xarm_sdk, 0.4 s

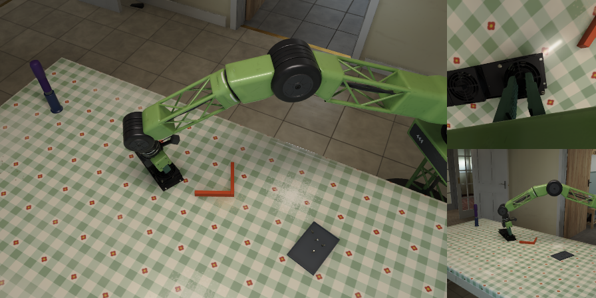R 1066 -192 39, -23 -10 -97, -41 91 0, 16. Base. Camera 1068 584 1084, -16 -60 -78, -97 25 0
arm.set_servo_cartesian([1065.5, -192.2, 38.6, 179.8, -14.7, -155.9])
arm.set_gripper_position(135)
base.move(0.0, 0.0, 0.0)

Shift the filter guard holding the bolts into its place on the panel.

arm.set_servo_cartesian([1065.7, -192.4, 36.4, 179.5, -14.6, -155.8])
arm.set_gripper_position(0)
